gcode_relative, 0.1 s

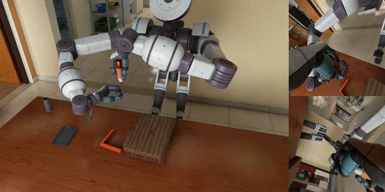R 516 -179 242, -34 94 -4, -94 -34 10, 0, tips 27 49 133, 28 66 135, 9 55 83. L 522 -183 362, 7 2 -100, 55 83 6, 24, tips 21 -34 152, 34 -78 153, 9 -79 154. Base. Camera 1537 259 971, -79 -24 -56, -28 96 -2

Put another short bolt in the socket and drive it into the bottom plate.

T1 G91 G1 X0.0 Y0.0 Z0.0 A0.0 B0.0 C0.0 S0.3
T2 G91 G1 X0.6 Y-0.1 Z-1.2 A0.0 B0.0 C0.0 S9.6
T2 M100 (thumb) 1.0 -0.9 0.1
